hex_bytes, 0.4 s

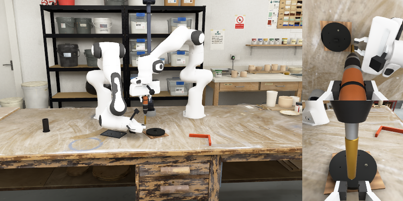R -53 551 1552, 91 25 33, 34 0 -94, 16. L -38 376 1560, 0 100 -1, -89 0 -46, 32. Camera 618, 0 24 97, 100 0 0

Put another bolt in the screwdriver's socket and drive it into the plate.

8008007FF800800800CD27C953083A800800800FFF
